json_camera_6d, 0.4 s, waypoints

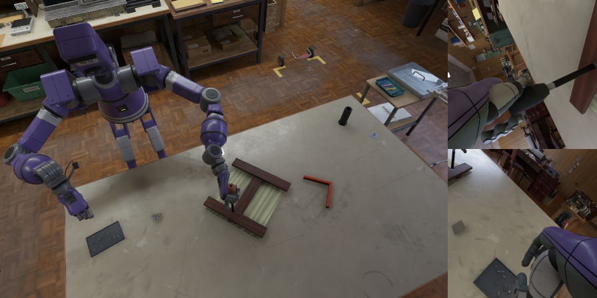R -534 252 1037, 4 61 79, 66 58 -48, 5, tips 17 33 107, 18 62 108, 6 44 74, -10 41 66. L 80 200 1023, 89 46 0, 41 -79 46, 0, tips 65 -96 78, 22 -31 75, 5 -27 67, -11 -26 63. Base. Camera 1119, -5 -61 -79
{"right": {"position": [-0.534, 0.252, 1.037], "rotation": [0.747, -0.547, 0.377, 0.663, 0.577, -0.477], "gripper": 0.005, "thumb": [0.017, 0.033, 0.107], "index": [0.018, 0.062, 0.108], "middle": [0.006, 0.044, 0.074], "ring": [-0.010, 0.041, 0.066]}, "left": {"position": [0.080, 0.200, 1.023], "rotation": [-0.212, 0.413, 0.886, 0.407, -0.787, 0.464], "gripper": 0.000, "thumb": [0.065, -0.096, 0.078], "index": [0.022, -0.031, 0.075], "middle": [0.005, -0.027, 0.067], "ring": [-0.011, -0.026, 0.063]}, "base": [0.000, 0.000, 0.000]}

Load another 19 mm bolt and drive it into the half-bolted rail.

{"right": {"position": [-0.535, 0.252, 1.038], "rotation": [0.749, -0.547, 0.373, 0.660, 0.579, -0.479], "gripper": 0.005, "thumb": [0.018, 0.033, 0.106], "index": [0.018, 0.062, 0.108], "middle": [0.006, 0.043, 0.073], "ring": [-0.010, 0.041, 0.066]}, "left": {"position": [0.077, 0.197, 1.018], "rotation": [-0.216, 0.411, 0.886, 0.408, -0.786, 0.464], "gripper": 0.000, "thumb": [0.065, -0.096, 0.079], "index": [0.022, -0.031, 0.071], "middle": [0.005, -0.029, 0.061], "ring": [-0.011, -0.029, 0.058]}, "base": [0.000, 0.000, 0.001]}
